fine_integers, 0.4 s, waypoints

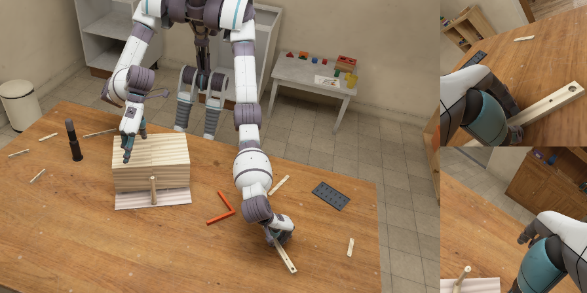R 746 19 290, 0 0 -100, 100 0 0, 85, tips 21 -14 152, 22 129 153, 8 55 93. L 769 606 23, 0 0 -100, 66 -75 0, 18, tips 21 -39 153, 30 -76 154, 6 -77 154. Base. Camera 1588 532 1150, -74 -17 -65, -29 95 8
74561,1913,28995,-22193,-22228,-1,8546,2140,-1388,15182,2159,12929,15273,838,5467,9327,76921,60648,2338,29360,11161,4,1751,2144,-3876,15268,2955,-7630,15439,595,-7706,15409,0,0,0

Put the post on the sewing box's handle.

74548,1902,29004,-22192,-22229,-4,8519,2126,-1344,15195,2169,12948,15251,836,5465,9313,76887,60637,5373,29364,11162,-5,283,2371,-6018,14565,2904,-6204,14925,572,-6892,15098,3,-4,0
